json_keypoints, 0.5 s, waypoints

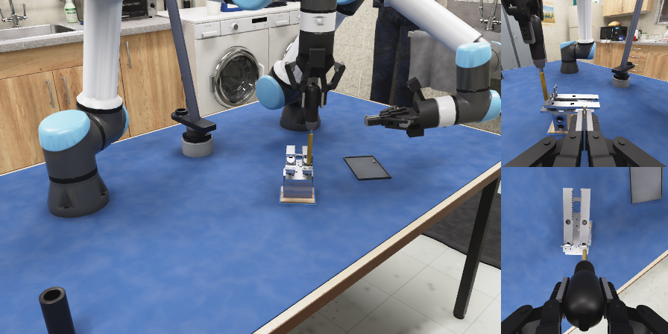R 465 9 283, -3 2 -100, 71 71 -1, 35. L 508 207 188, -70 -70 -14, -71 70 0, 2. Camera 1119 -760 592, -68 59 -44, 66 75 -1
{"right": {"points": [468.6, 6.4, 403.0, 445.1, -10.8, 283.4, 484.0, 28.0, 282.8]}, "left": {"points": [591.3, 290.9, 204.9, 500.0, 214.2, 187.5, 515.4, 198.9, 187.6]}}

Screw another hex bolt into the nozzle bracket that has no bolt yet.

{"right": {"points": [470.7, 8.2, 402.9, 459.8, 3.4, 283.1, 473.9, 17.6, 282.9]}, "left": {"points": [591.3, 291.0, 204.9, 500.6, 213.7, 187.6, 514.8, 199.6, 187.7]}}
